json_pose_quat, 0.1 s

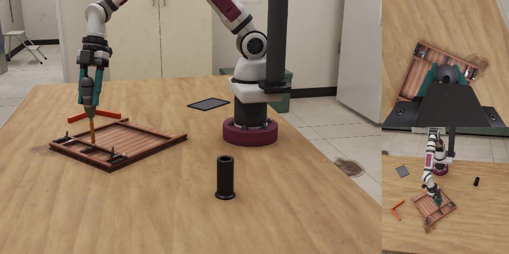R 477 50 922, 17 31 -94, 87 -50 0, 35. Camera 360 1285 1254, -13 -94 -33, -99 14 -2
{"arm": {"position": [0.477, 0.050, 0.922], "rotation": [0.091, -0.852, -0.492, -0.154], "gripper": 0.035}}

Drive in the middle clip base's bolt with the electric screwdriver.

{"arm": {"position": [0.478, 0.049, 0.922], "gripper": 0.001}}
